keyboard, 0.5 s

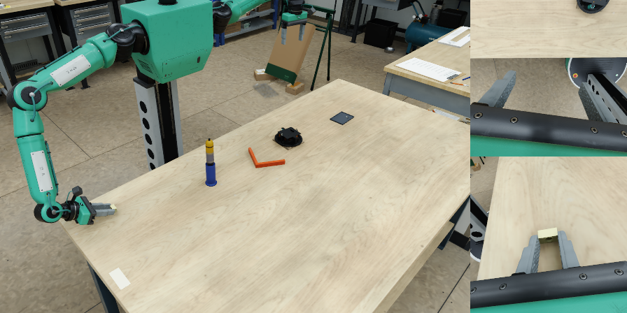R -457 942 967, 70 47 54, 61 0 -79, 27. L 268 553 1687, 0 100 0, -84 0 -54, 92. Base. Camera 960, 0 59 81, 100 0 0

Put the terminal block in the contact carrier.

R> a14 r58 w15 x9
